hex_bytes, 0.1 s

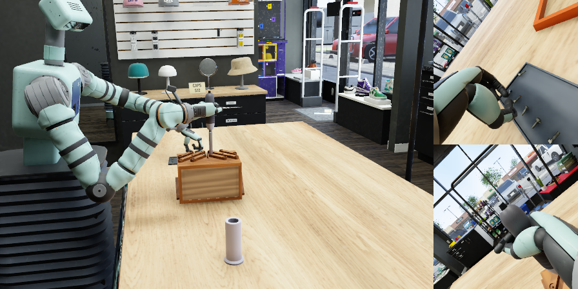R -10 247 1374, 38 3 92, 93 1 -38, 0, tips 11 46 98, 17 26 97, 5 35 64. L -113 522 1732, -1 100 -5, -99 0 15, 0, tips 15 -30 91, 15 -49 92, 6 -36 62. Base. Camera 543, -1 27 96, 100 3 0

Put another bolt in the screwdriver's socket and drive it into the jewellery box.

800800800800800800FFF80080080080A7F37F580080080081A7F181E8038017C7FFF800800800800800800800800800800800800
